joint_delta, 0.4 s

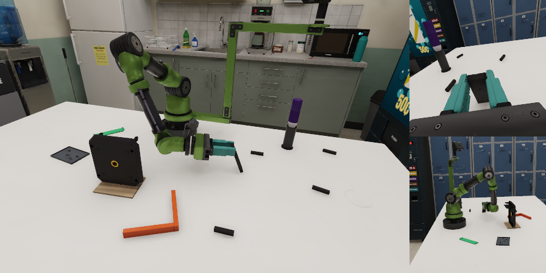R joints 16 52 30 128 53 76 -11, 234 278 90, -28 96 -7, 96 28 0, 31. Camera 877 353 468, -86 -22 -47, -26 96 3

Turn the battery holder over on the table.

R462370448523496427613498
